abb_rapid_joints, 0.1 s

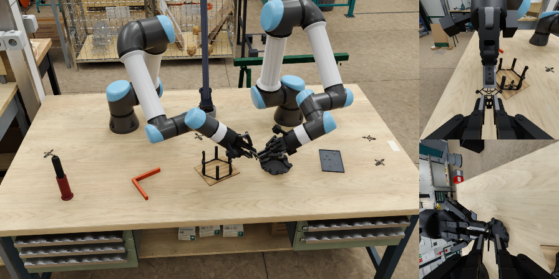R joints 27 28 104 160 47 38, 520 144 170, -1 77 -64, 0 -64 -77, 18. L joints -15 8 124 109 35 62, 521 203 156, -1 -85 -53, -100 1 0, 13. Camera 1720 -78 1168, -79 4 -61, 6 100 -1
T_ROB_R: MoveAbsJ [26.6,28.4,103.7,160.4,46.8,38.1], vmax, fine, tool0;
T_ROB_R: g_MoveTo 18.0;
T_ROB_L: MoveAbsJ [-15.3,7.9,124.1,108.9,35.3,62.3], vmax, fine, tool0;
T_ROB_L: g_MoveTo 12.8;

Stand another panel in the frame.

T_ROB_R: MoveAbsJ [26.6,28.3,103.5,160.2,46.8,38.0], vmax, fine, tool0;
T_ROB_R: g_MoveTo 11.0;
T_ROB_L: g_MoveTo 10.1;
